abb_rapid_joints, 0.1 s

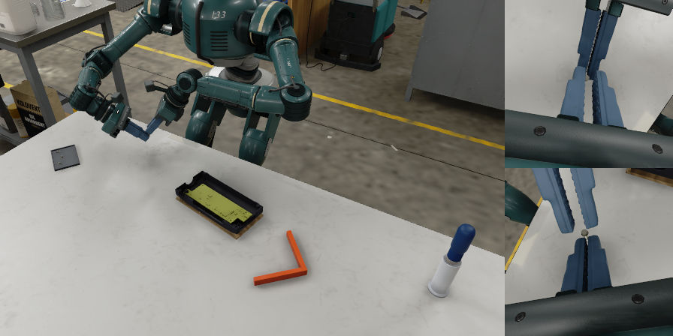R joints 57 25 -58 80 -74 86 -74, 446 -12 105, -38 67 -64, 87 50 0, 2. L joints 73 40 -81 121 -117 57 -157, 433 8 135, 33 -56 -76, -86 -50 0, 10. Torso joints 330. Base. Camera 1178 812 854, -66 -39 -64, -51 86 0
T_ROB_R: MoveAbsJ [57.5,24.7,-57.9,79.8,-73.9,85.9,-73.7], vmax, fine, tool0;
T_ROB_R: g_MoveTo 1.7;
T_ROB_L: MoveAbsJ [73.1,40.4,-81.5,120.8,-117.1,56.6,-156.8], vmax, fine, tool0;
T_ROB_L: g_MoveTo 9.8;
Set_torso [330.1];
Set_base [0.0,0.0,0.0];

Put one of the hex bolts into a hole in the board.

T_ROB_R: g_MoveTo 0.3;
T_ROB_L: MoveAbsJ [73.1,40.0,-81.6,120.5,-117.3,56.6,-156.7], vmax, fine, tool0;
T_ROB_L: g_MoveTo 9.9;
Set_base [0.0,0.1,0.0];
